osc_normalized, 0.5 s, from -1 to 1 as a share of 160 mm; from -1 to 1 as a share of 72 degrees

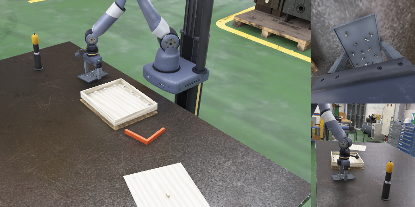R 414 -233 23, 0 0 -100, 10 -99 0, 96. Base. Camera 1514 1369 1062, -60 -59 -54, -73 68 5

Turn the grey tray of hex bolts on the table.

[-0.094, -0.042, -0.010, 0.003, 0.002, 0.348, -0.56, 0.000, 0.000, 0.000]
